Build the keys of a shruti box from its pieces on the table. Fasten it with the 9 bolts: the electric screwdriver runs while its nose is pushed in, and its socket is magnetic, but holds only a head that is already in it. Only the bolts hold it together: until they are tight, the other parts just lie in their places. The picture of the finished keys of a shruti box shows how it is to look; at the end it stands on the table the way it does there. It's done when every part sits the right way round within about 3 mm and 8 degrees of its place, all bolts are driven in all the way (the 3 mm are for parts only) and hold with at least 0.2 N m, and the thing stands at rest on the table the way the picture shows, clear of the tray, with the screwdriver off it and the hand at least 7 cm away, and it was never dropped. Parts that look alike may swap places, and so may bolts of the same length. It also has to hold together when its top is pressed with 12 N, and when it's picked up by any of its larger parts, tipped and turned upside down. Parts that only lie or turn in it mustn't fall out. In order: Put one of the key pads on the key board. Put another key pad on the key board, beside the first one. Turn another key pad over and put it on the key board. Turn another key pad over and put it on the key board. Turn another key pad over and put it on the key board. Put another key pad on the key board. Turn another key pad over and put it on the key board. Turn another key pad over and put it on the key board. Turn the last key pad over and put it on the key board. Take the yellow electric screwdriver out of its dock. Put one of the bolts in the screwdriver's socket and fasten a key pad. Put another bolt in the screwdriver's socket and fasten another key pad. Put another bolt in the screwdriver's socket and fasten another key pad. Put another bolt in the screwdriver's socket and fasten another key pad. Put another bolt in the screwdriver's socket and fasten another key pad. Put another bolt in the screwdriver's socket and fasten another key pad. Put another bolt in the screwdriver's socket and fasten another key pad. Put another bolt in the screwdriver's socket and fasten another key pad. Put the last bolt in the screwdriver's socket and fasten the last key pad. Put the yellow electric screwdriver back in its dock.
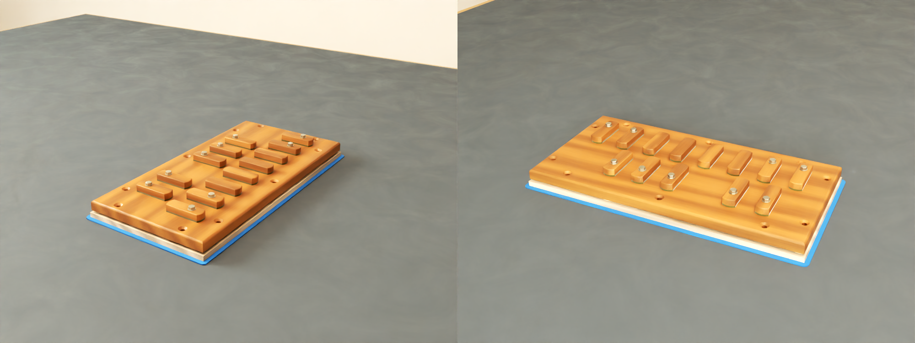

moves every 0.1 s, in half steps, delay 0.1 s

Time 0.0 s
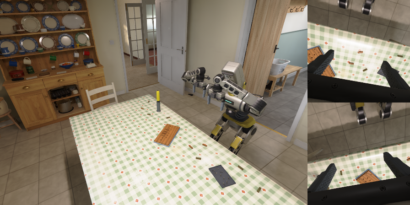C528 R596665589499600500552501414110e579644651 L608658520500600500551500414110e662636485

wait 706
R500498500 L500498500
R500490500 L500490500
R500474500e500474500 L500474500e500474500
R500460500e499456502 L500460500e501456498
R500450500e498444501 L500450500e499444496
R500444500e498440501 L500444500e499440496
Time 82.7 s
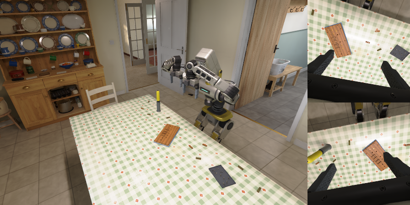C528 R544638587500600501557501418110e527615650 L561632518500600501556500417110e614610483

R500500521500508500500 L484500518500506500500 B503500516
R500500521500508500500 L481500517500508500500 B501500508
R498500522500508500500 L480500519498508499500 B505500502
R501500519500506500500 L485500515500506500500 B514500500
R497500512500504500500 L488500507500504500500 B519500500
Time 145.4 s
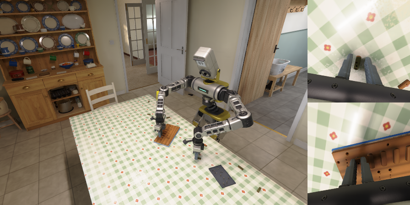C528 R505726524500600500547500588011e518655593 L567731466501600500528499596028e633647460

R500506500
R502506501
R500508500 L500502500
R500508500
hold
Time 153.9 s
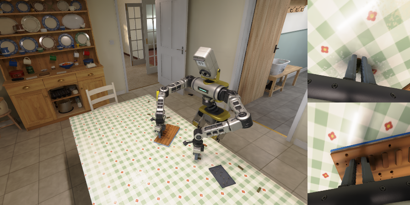C528 R505728524500600500547500588020e518656593 L567733467501600500528500596011e632649460

hold
R500500500
R500488500500502500500 L500490500502500499500
R502470499498504499500 L502476501
R513454499491518493500 L496460513512494508500
R526450503483538485500 L486452534527486516500
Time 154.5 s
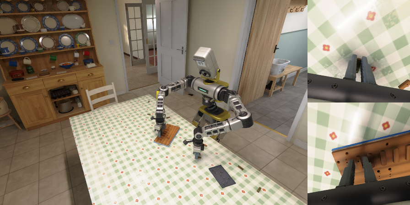C528 R506724524500600499550501587019e517655593 L567730467501600502528498596011e633648460

R539450509476556476500 L478450554543478523500
R549450510472568467500 L473452571558472529500
R553450511474574459500 L472448577568470530500
R552448508476572454500 L470444575571472527500
R540456507482556460500 L475454557559478519500
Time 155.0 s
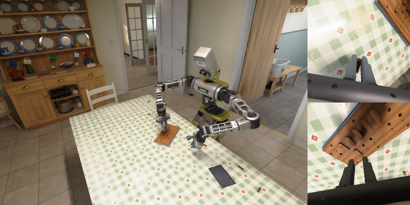C528 R517710526519594471589496545019e510652612 L560716484473585545510456589011e644650460

R526472505490538470500 L483470539540486511500
R520482504494526477500 L488480528529492508500
R520482502493520479500e498488522 L491482524525492507500
R522480502493518481500e496436515 L492482523526492505500
R518480503495522482500e499404510 L491482524527492506500
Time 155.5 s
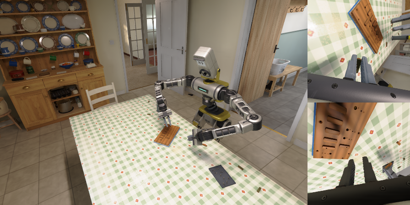C528 R524703527530584455595475517019e508653624 L556708494459562567507429570011e648653460

R523472507495532467500 L485472537541492510500e502522501
R537456510491544450500 L475456553559490513500
R542446514491552437500 L472442563571490512500
R546436513493552429500 L473432565578492512500
R552440515495546424500 L478436564580496512500
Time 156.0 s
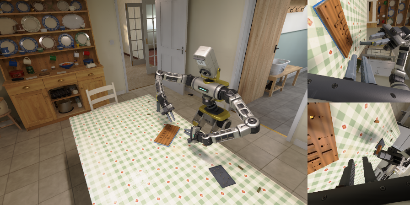C528 R533692530541565436578439487019e510630630 L550697506449520583510405529011e647660462

R552440513498540420500 L479438560578500512500e471564513
R548452507499532429500 L484448549566502510500
R543468496498520448500e498522514 L490462537548504507500
R536484483497510468500 L495478519528502504500
R529500477498504485500e494512476 L498494508
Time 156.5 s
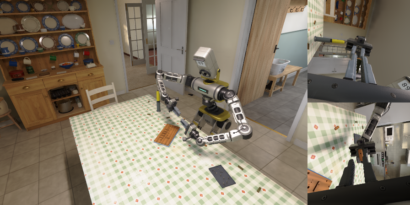C528 R546680531550537422523407471019e510632641 L546683519450467580518406472011e641675465

R518506480500502494500
R509502490
hold
hold
hold
hold
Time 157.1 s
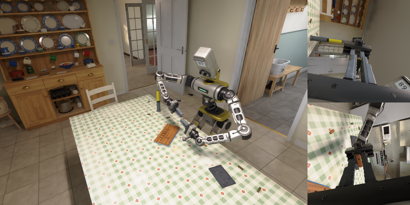C528 R549680528551534421518406472019e510634637 L546683520449465579518406470011e641676466

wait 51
R501502496
R502506484500502500500
R507510475502502501500e498496470
R511510474502502499500
R512508480
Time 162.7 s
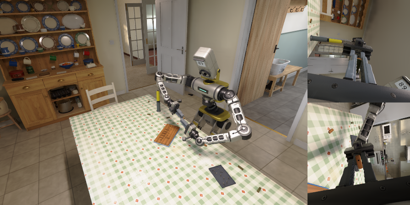C528 R550682525550534420518406471019e509634633 L546683520449465579518406470011e641676466

R507506490
R501502496500500500481
hold
hold
hold
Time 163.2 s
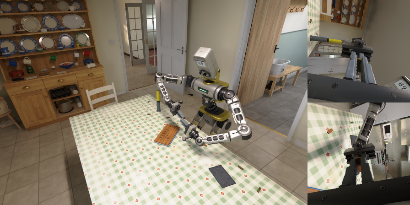C528 R551683522550535420518406470011e509635630 L546683520449465579518406470011e641676466

L500500500500500500517
hold
hold
hold
L504502495
L511508482
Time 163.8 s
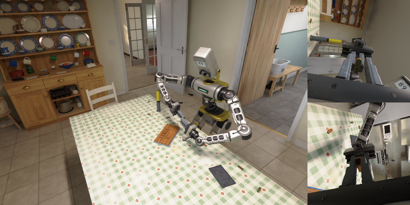C528 R551683522550535420518406470011e509635630 L546683520449465579518406470028e641676466

R497500503499500502500 L522514467499502498500
R490498512499500504500e502482507 L536520454494504484500
R481500515501496513500 L550526448486506467500
R465518507500484537500 L566532442481506449500
R450536494501474561500 L576538438478506438500
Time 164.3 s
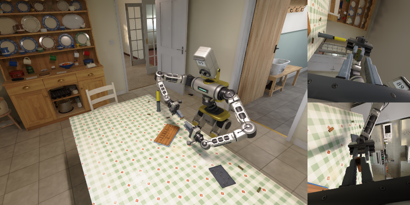C528 R549682524549536421522407471011e510631631 L553687510448475582506403475028e648670464

R443546488503466571500 L578542439479502434500
R441548487504462574500 L577544441478498431500
R441548489506456573500 L576542438477492433500
R440548491509450569500e528470431 L579536435477488433500
R442548492511446565500 L584536432477484435500
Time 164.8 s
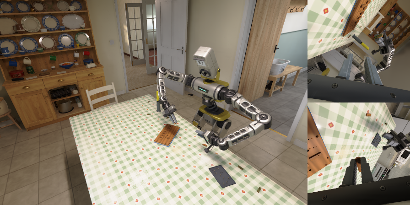C528 R534694522540566437579440487011e515617616 L574698494447525581448415492028e667654465

R444548492512444562500 L586536431474480437500
R444544490515440556500e514518442 L584534430474476439500
R444542490518436553500e501544452 L582534430471472440500
R440542491519434549500e496560455 L580536429471468442500
R440540491523432544500e499570454 L578534429470466446500
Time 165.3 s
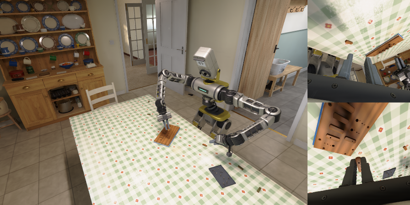C528 R519707519523591465593489535011e519620599 L598708475461570560410456492028e681647471

R440542491526430539500e507578446 L579534427466464451500
R442544492526432532500 L581534425463460454500e526492520
R454546493524444526500 L582534423461458456500
R468544495518458518500 L579534427461458460500
R482540499510476509500e515546475 L569534439465464469500
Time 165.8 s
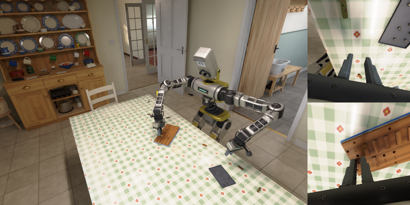C528 R504718517504600495557502582011e523639584 L620718455485596523406494466028e689644476

R493534502 L554536457472474480500
R498518499500498500500 L532536476484484489500
R499504498 L515530492493494496500
R501502498500500500500 L504520499
hold
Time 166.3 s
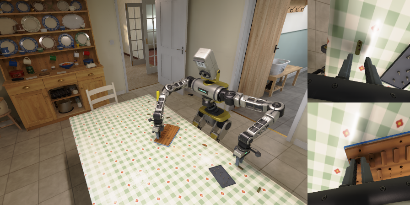C528 R501725517500600500547500588011e525647581 L633727445499600501415500447028e690644478

hold
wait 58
L500502500
R502504501499500498500 L504510499
R502508501497500495500 L506520500
R502510501 L504524501
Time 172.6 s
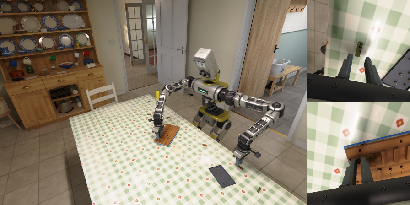C528 R502725517501600500547500588011e525647581 L633728445499600501415500447028e690644478

R499508502 L501524502
R500506500 L502514501
R500506500
R500508500 L500500500
R499508502
